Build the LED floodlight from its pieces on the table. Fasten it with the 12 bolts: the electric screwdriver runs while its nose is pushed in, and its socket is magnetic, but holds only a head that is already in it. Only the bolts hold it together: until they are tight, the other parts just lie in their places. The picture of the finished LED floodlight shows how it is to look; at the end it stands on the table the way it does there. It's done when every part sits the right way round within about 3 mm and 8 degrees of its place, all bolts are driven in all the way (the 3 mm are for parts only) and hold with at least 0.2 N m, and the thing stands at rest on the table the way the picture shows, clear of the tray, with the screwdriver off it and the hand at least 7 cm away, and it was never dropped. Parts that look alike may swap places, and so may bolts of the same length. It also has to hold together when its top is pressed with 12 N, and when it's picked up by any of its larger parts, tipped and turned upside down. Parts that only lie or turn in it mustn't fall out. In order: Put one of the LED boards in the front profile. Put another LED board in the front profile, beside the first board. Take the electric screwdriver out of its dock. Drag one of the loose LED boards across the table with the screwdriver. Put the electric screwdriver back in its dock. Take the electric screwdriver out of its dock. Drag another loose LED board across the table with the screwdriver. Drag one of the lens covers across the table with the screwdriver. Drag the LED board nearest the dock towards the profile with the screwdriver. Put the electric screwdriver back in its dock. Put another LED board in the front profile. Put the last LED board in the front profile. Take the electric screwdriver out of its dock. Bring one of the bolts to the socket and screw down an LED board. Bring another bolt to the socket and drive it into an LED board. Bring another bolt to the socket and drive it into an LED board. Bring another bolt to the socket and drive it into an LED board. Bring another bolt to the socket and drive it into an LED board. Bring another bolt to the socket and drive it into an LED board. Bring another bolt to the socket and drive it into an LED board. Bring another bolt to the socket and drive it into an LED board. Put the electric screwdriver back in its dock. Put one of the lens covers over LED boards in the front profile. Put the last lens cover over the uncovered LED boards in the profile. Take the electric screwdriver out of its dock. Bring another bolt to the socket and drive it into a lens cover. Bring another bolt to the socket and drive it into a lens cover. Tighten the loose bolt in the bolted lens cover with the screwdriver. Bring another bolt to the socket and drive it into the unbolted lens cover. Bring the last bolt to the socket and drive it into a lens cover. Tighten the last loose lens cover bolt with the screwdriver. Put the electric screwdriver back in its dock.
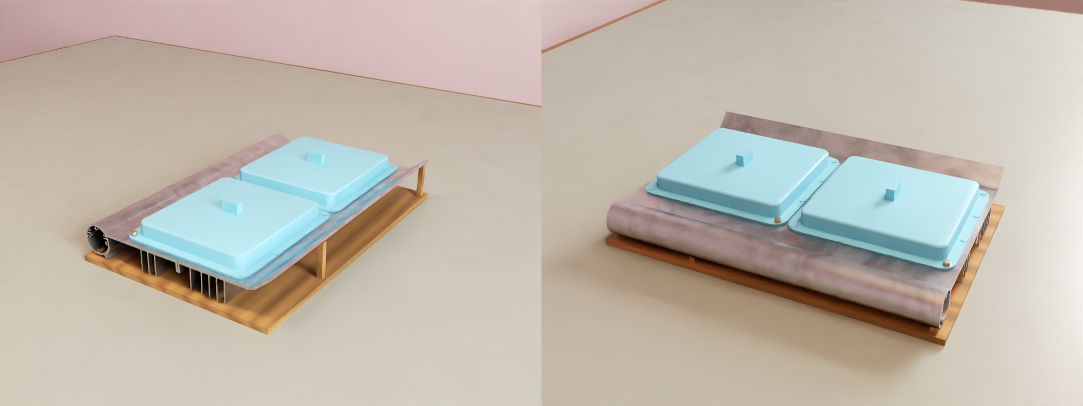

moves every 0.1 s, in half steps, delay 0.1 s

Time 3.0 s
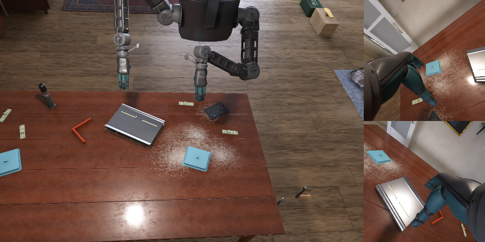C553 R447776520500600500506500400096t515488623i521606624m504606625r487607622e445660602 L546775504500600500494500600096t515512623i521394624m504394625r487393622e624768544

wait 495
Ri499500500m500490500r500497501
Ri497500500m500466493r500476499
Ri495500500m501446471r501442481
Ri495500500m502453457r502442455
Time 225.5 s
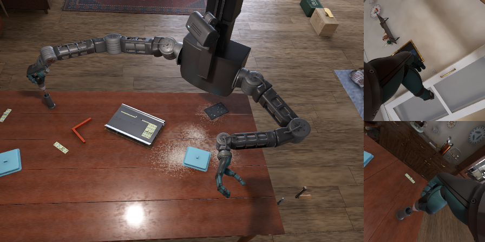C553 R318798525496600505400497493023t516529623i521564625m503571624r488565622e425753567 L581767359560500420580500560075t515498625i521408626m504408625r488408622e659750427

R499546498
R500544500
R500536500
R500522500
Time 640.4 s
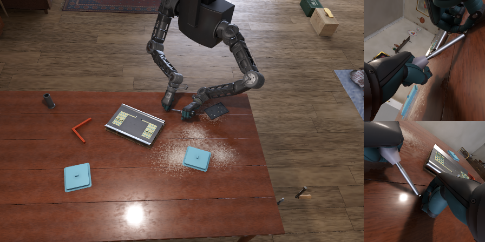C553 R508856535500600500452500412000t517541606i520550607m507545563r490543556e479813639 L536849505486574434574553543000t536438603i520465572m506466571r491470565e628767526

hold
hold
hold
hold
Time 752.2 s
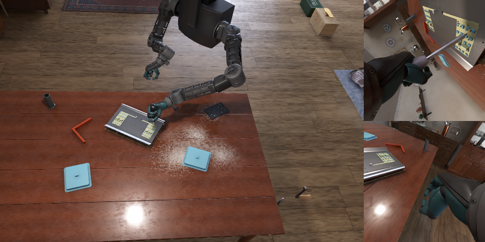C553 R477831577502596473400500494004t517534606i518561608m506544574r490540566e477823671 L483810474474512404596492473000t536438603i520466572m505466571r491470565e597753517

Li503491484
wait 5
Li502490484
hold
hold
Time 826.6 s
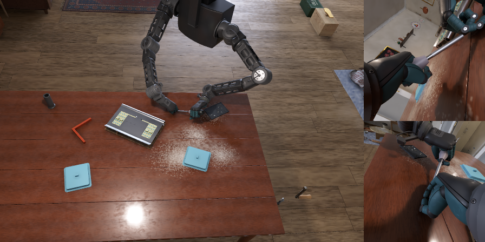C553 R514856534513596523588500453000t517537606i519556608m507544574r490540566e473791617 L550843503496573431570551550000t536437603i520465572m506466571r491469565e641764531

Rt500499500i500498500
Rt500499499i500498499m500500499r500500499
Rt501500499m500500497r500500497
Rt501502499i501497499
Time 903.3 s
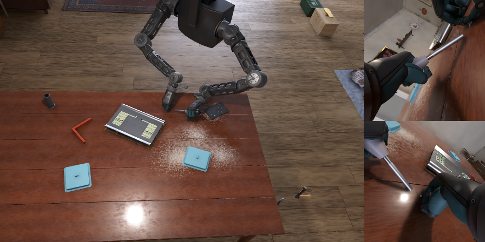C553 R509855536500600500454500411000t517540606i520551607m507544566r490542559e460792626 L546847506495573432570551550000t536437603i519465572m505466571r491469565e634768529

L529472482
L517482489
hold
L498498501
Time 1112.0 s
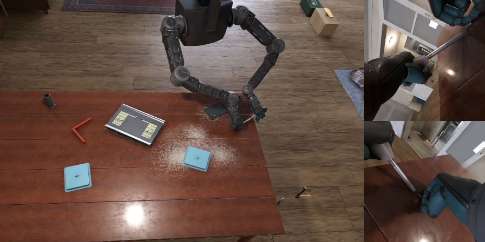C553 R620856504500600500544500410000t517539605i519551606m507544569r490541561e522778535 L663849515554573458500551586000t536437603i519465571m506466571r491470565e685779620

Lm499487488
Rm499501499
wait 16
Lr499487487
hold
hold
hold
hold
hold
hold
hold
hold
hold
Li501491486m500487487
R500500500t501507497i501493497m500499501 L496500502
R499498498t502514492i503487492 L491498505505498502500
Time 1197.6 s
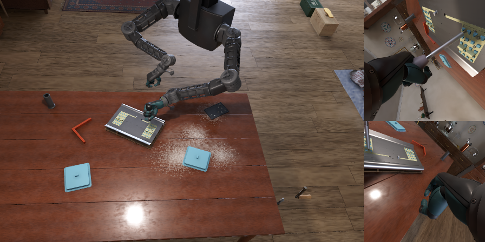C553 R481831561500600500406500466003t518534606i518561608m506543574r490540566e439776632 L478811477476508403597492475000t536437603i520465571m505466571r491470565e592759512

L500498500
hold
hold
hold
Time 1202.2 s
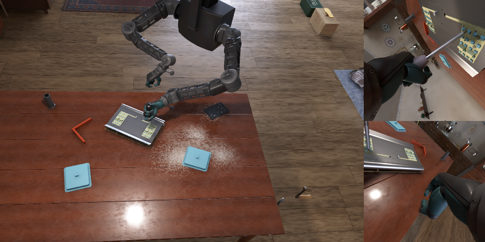C553 R481831561500600500406500466003t518534606i518561608m506543574r490540566e439776632 L478811477476509403597492475000t536437603i520465571m505466571r491470565e592759512

L502504504
L503502505
L501504506
hold
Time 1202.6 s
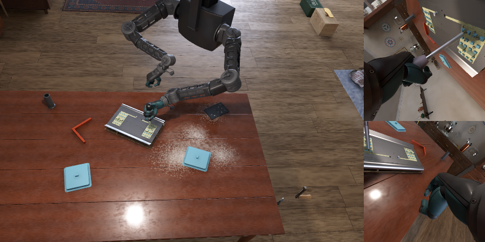C553 R481831561500600500406500466003t518534606i518561608m506543574r490540566e439776632 L478811477476509403597492475000t536437603i520465571m505466571r491470565e592759512

L501502502
hold
L500502500
L499502498
L499502498
hold
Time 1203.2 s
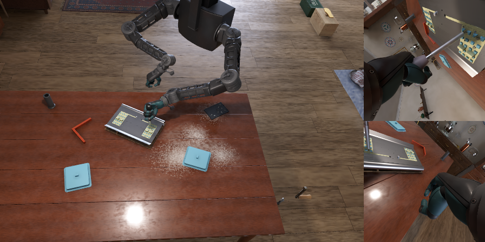C553 R481831561500600500406500466003t518534606i518561608m506543574r490540566e439776632 L478812477476509403597492475000t536437603i520465571m505466571r491470565e592759512

hold
hold
hold
hold
hold
Lm501487488
hold
hold
Lm500487488
hold
hold
hold
Li501490486
Lm499487488
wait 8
Lm500487488
Lr500488486
hold
hold
hold
hold
Lr499488487
hold
hold
hold
Li502491486
hold
hold
Lr498488486
hold
hold
hold
hold
hold
hold
hold
Lm501487488
hold
Lr499488487
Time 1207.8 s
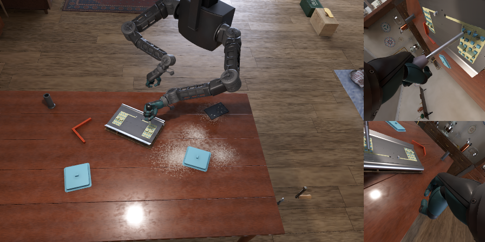C553 R481831561500600500406500466003t518534606i518561608m506543574r490540566e439776632 L478812477476509403597492475000t536437603i520465571m506466571r491470565e592759512

L499502498m500487488
L501502497
hold
L504502498
L504502500
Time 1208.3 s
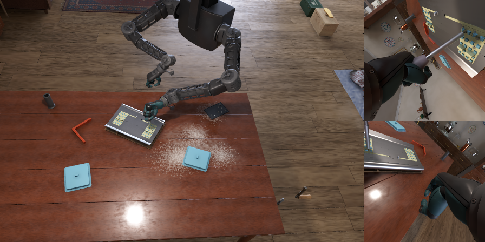C553 R481831561500600500406500466003t518534606i518561608m506543574r490540566e439776632 L478812477476510403596492475000t536437603i520465571m506466571r491470565e592759512

L504502503
L500502504m499487488
L497502504
hold
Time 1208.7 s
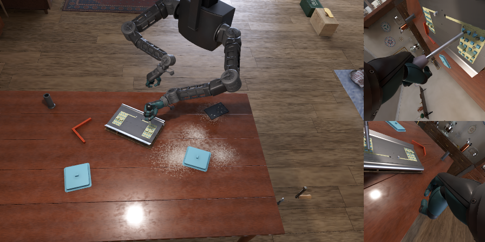C553 R481831561500600500406500466003t518534606i518561608m506543574r490540566e439776632 L478812477476509403597492475000t536437603i520465571m505466571r491470565e592759512

L496502502
L496502500
L497502499
L499500498
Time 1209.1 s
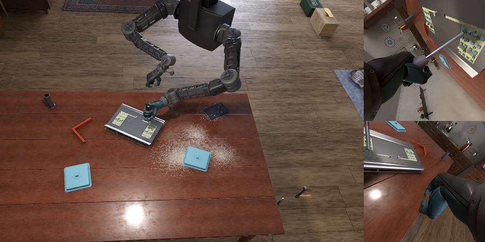C553 R481831561500600500406500466003t518534606i518561608m506543574r490540566e439776632 L477812477476509403596491475000t536437603i520465571m505466571r491469565e591759512

L501500497
L504502495
L505502497m500487488
L507502501
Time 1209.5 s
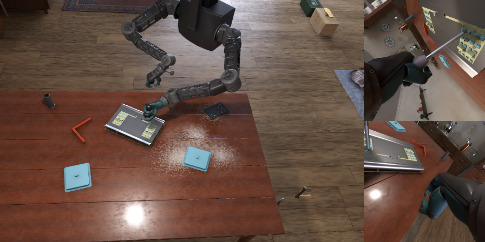C553 R481831561500600500406500466003t518534606i518561608m506543574r490540566e439776632 L478812476476510403596492475000t536437603i520465571m505466571r491470565e592759512

L506502503498500501500
L503502505
L500502504r500488486
L496504505
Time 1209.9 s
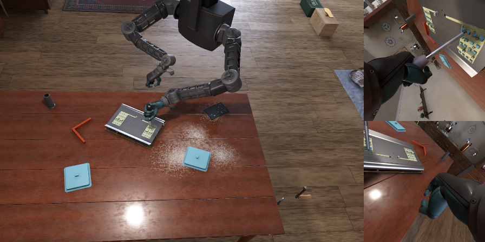C553 R481831561500600500406500466003t518534606i518561608m506543574r490540566e439776632 L478811477476509403597493475000t536437603i520465571m505466571r491470565e593759512

L493504504
L492502502
L495502498i501490486
L498502496
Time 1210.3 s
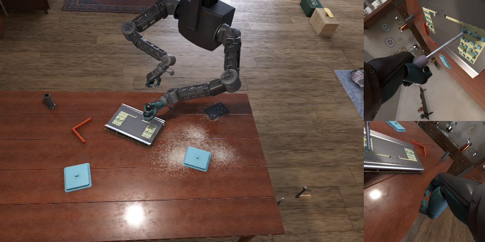C553 R481831561500600500406500466003t518534606i518561608m506543574r490540566e439776632 L477812477476509403596492475000t536437603i520465571m505466571r491470565e592759512

L501500497r499488486
L504500500
hold
L503502501
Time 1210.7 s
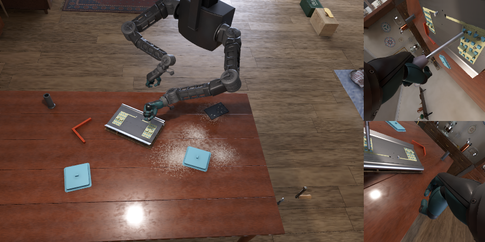C553 R481831561500600500406500466003t518534606i518561608m506543574r490540566e439776632 L478812477476510403596492475000t536437603i519465571m505466571r491470565e592759512

hold
hold
Lr498488487
hold
hold
Lm501487488
hold
hold
Lm500487488
hold
hold
Lr499488487
hold
Li502490487
hold
hold
Lm499487488
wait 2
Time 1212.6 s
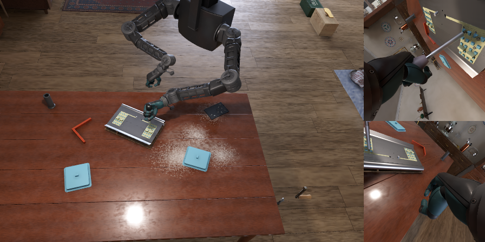C553 R481831561500600500406500466003t518534606i518561608m506543574r490540566e439776632 L478812477476510403597492475000t536437603i520465571m505466571r491470565e592759512

hold
hold
hold
Li502491486
hold
hold
hold
Lm500487488
hold
hold
hold
hold
hold
Li501491486r500488486
hold
hold
hold
hold
Lr499488486
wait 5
Lr498488487
hold
hold
L504500498
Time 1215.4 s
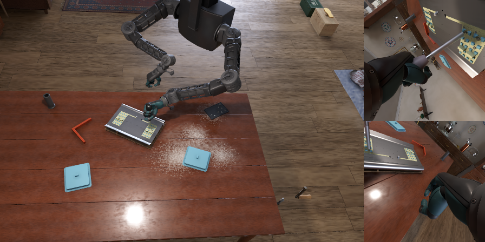C553 R481831561500600500406500466003t518534606i518561608m506543574r490540566e439776632 L478812477476510403597492475000t536437603i519465571m505466571r491470565e592759512

L504502495m501487488
L506502499
L505502502
L503502505
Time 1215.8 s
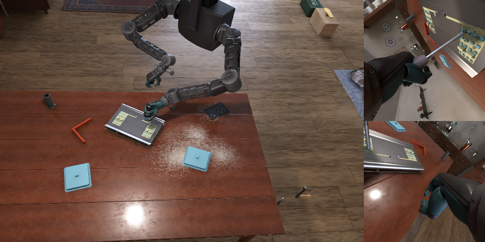C553 R481831561500600500406500466003t518534606i518561608m506543574r490540566e439776632 L478812477476510403597493475000t536437603i520465571m506466571r491470565e593759512

L499502507
L497502506m500487488
L494502501
L495502498m499487488e491496500
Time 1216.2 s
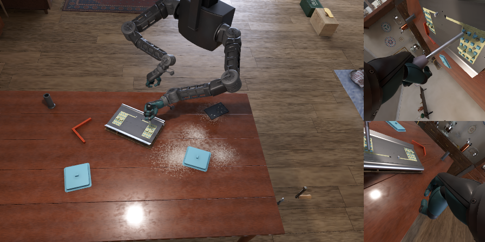C553 R481831561500600500406500466003t518534606i518561608m506543574r490540566e439776632 L478812478476509403597492475000t536437603i519465571m506466571r491470565e592760512

L495502496r499488486
L497500495
L501500493
L503500494
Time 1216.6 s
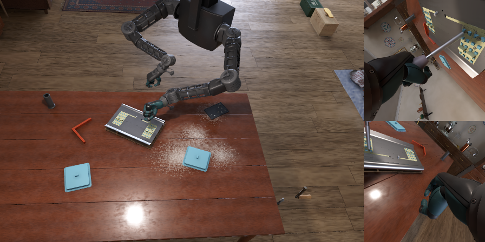C553 R481831561500600500406500466003t518534606i518561608m506543574r490540566e439776632 L477812477476510404596492475000t536437603i519465571m505466571r491470565e591759512

L507500496
L508500498
L507500501
L505500504
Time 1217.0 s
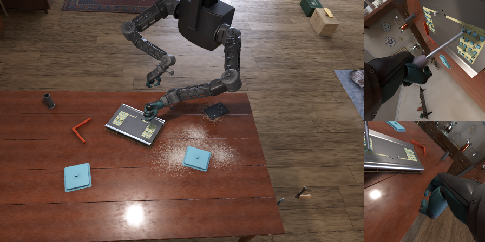C553 R481831561500600500406500466003t518534606i518561608m506543574r490540566e439776632 L478812477476510403597493475000t536437603i519465571m505466571r491470565e592759512

L501502506
L495502507
L492502507
L492502502
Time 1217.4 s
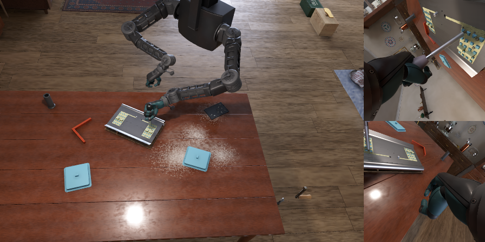C553 R481831561500600500406500466003t518534606i518561608m506543574r490540566e439776632 L478812477476509403597492475000t536437603i519465571m505466571r491470565e592759512

L492502498i502490486
L493500495r500488487
L496500493m501487488
L501500493
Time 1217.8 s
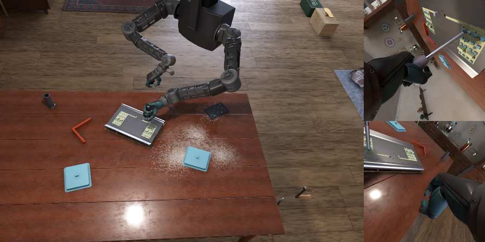C553 R481831561500600500406500466003t518534606i518561608m506543574r490540566e439776632 L477812477476510404596491475000t536437603i520465571m506466571r491469565e591759512

L504500495
L503500501
L500500504r499488486
hold
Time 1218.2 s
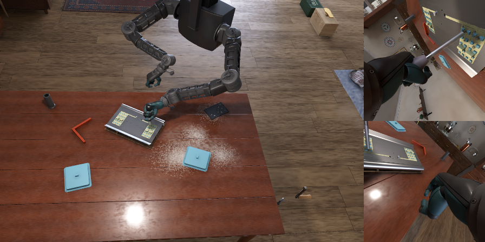C553 R481831561500600500406500466003t518534606i518561608m506543574r490540566e439776632 L478812477476510404596492475000t536437603i520465571m506466571r492469565e592759512

Lm499487488
L498502501
hold
hold
Li502490487
Lr498488486
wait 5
Lr499488486
hold
hold
Lm500487488
hold
hold
hold
Li501490487
hold
hold
hold
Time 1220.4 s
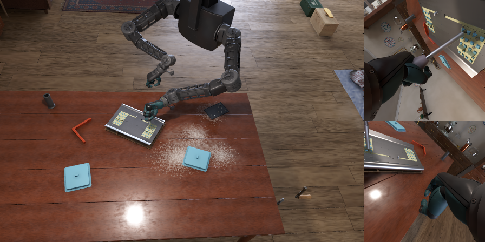C553 R481831561500600500406500466003t518534606i518561608m506543574r490540566e439776632 L478812477476510403596492475000t536437603i519465571m505466571r491470565e592759512

hold
hold
hold
Lr500488486
hold
hold
hold
Lr499488486
Lm501487488
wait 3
Lm500487488
hold
Li502491486
hold
Lm499487488
Lr498488486
hold
hold
L498500501
L498496501
L499492503r499488486
L501486502
L500484500
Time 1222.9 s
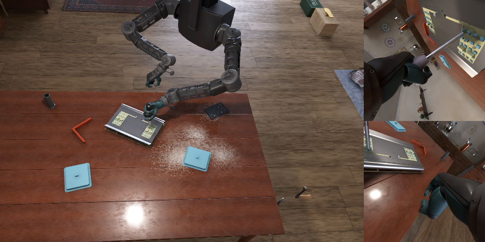C553 R481831561500600500406500466003t518534606i518561608m506543574r490540566e439776632 L478811477476509403596492475000t536437603i520465571m505466571r491470565e592759512

hold
L499494498
hold
Lm500487488
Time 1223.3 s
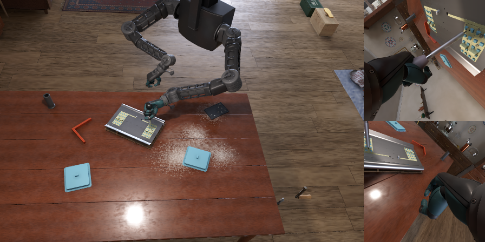C553 R481831561500600500406500466003t518534606i518561608m506543574r490540566e439776632 L478809477476509403597492475000t536437603i520465571m505466571r491470565e593758512

hold
hold
hold
hold
hold
Li501490487
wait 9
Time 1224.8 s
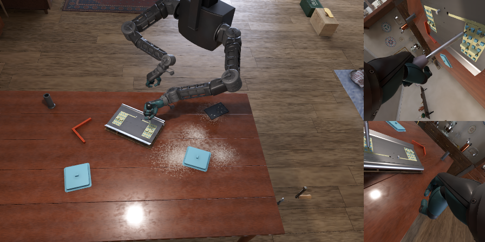C553 R481831561500600500406500466003t518534606i518561608m506543574r490540566e439776632 L478809477476508403597492475000t536437603i519465571m505466571r491470565e593758512

hold
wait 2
Lr499488487
Li502491486
hold
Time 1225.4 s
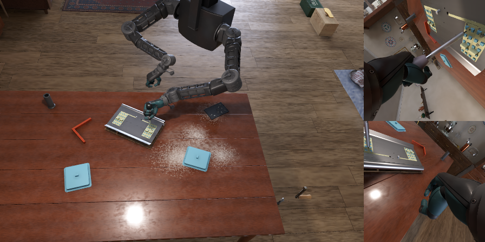C553 R481831561500600500406500466003t518534606i518561608m506543574r490540566e439776632 L478809477476508403597492475000t536437603i520465571m505466571r491470565e593758512

hold
hold
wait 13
L500502500e497494499
L499508498
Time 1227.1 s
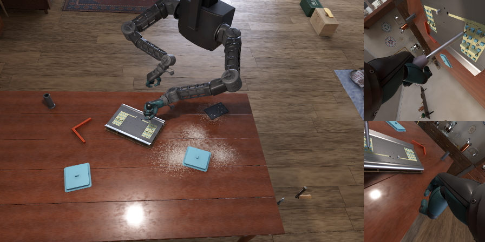C553 R481831561500600500406500466003t518534606i518561608m506543574r490540566e439776632 L478809477476508403597492475000t536437603i520465571m505466571r491470565e593758512

L499508498502500499500
L502506499
hold
L500502500
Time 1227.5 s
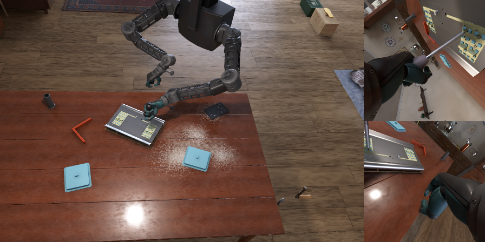C553 R481831561500600500406500466003t518534606i518561608m506543574r490540566e439776632 L478811477476509403597492475000t536437603i520465571m505466571r491470565e592758512

L499502498i501491486
L499502498
L500502500
hold
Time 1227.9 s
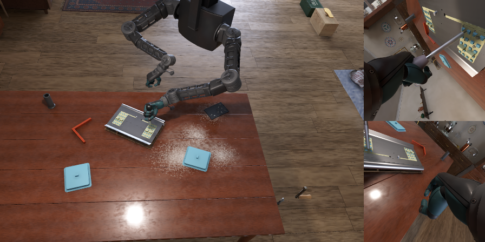C553 R481831561500600500406500466003t518534606i518561608m506543574r490540566e439776632 L478811477476509403597492475000t536437603i519465571m505466571r491470565e592759512

L500498500
hold
hold
hold
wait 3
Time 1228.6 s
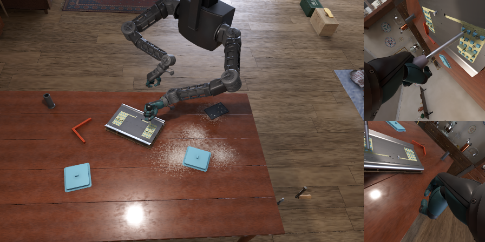C553 R481831561500600500406500466003t518534606i518561608m506543574r490540566e439776632 L478811477476509403597492475000t536437603i519465571m505466571r491470565e592759512

hold
hold
L500500500
hold
hold
hold
Lm501487488
hold
hold
hold
Lm500487488
hold
hold
Lm499487488
hold
hold
hold
hold
hold
Li502491486
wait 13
Li501491486
hold
L501500502
L501502502
Lm500487488
L498502501
L496502502
L496502502
